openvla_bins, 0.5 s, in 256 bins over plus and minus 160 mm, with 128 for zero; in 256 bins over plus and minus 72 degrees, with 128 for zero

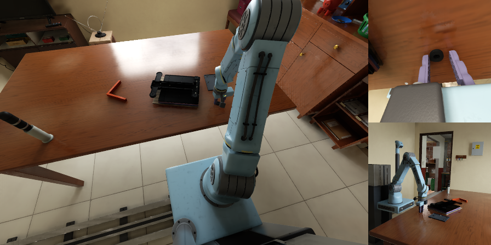R 185 -117 792, 0 54 84, 97 -20 13, 36. Base. Camera 621, 0 -54 -84

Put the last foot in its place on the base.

128 128 128 128 128 128 9 128 128 128
